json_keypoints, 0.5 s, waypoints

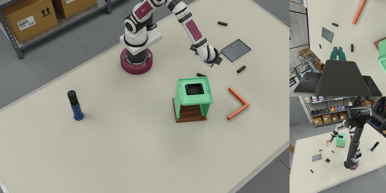R 345 206 959, -16 60 -79, 17 -77 -62, 6. Camera 899 -643 2135, -43 33 -84, 61 79 0
{"arm": {"points": [363.2, 134.6, 1053.3, 342.3, 216.4, 967.1, 346.8, 196.4, 951.0]}}

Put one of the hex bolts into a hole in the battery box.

{"arm": {"points": [376.5, 27.9, 1092.6, 378.6, 98.8, 995.3, 391.8, 85.7, 988.1]}}
